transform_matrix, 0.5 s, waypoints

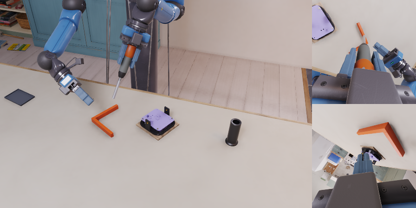R 527 13 109, 16 80 -58, -72 -31 -62, 2. L 454 149 266, 45 -23 -87, 39 -82 42, 37. Base. Camera 1296 537 807, -74 -24 -62, -31 95 0
right matrix: 0.677 -0.719 0.157 0.527 -0.516 -0.312 0.798 0.013 -0.524 -0.621 -0.583 0.109; gripper: 0.002
left matrix: 0.808 0.385 0.445 0.454 0.519 -0.824 -0.229 0.149 0.279 0.416 -0.866 0.266; gripper: 0.037
base: 0.000 0.000 0.000

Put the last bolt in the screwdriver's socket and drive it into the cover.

right matrix: 0.429 -0.887 0.172 0.528 -0.456 -0.048 0.889 0.096 -0.779 -0.460 -0.425 0.120; gripper: 0.003
left matrix: 0.808 0.385 0.447 0.454 0.519 -0.823 -0.229 0.149 0.279 0.417 -0.865 0.267; gripper: 0.027
